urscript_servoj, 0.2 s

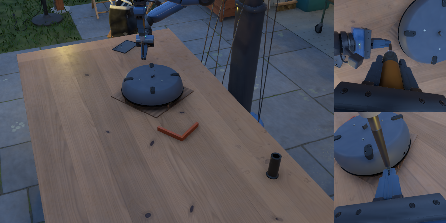R joints 14 -3 70 63 -61 81, 475 -136 863, 48 68 -55, 82 -58 1, 2. L joints -40 30 73 0 -104 3, 485 -126 1030, -1 2 -100, 60 80 1, 34. Torso joints 845. Base. Camera 1331 1519 1855, -42 -69 -59, -85 52 -1
servoj([0.2453, -0.0518, 1.2236, 1.1019, -1.0573, 1.4054]) # right
rq_move(250) # right
servoj([-0.7002, 0.5291, 1.2814, 0.0001, -1.8235, 0.0508]) # left
rq_move(163) # left
set_torso([0.845])
set_base([0.000, 0.000, 0.0000])

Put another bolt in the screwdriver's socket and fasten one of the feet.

servoj([0.2447, -0.0644, 1.2596, 1.0915, -1.0688, 1.4294]) # right
rq_move(255) # right
servoj([-0.7003, 0.5287, 1.2855, 0.0003, -1.8270, 0.0512]) # left
rq_move(195) # left
set_base([0.000, 0.000, -0.0001])
